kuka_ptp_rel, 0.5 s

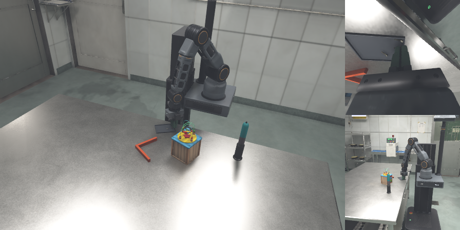R joints 122 33 132 15 14 -94, -103 -285 21, 4 -5 -100, 68 73 -1, 2. Torso joints 480. Base. Camera 269 -1441 872, -27 80 -54, 94 35 5

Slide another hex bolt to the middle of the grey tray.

PTP_REL {A1 -0.03, A2 -1.88, A3 0.43, A4 -1.41, A5 1.28, A6 2.25}
GRIP(0.3)
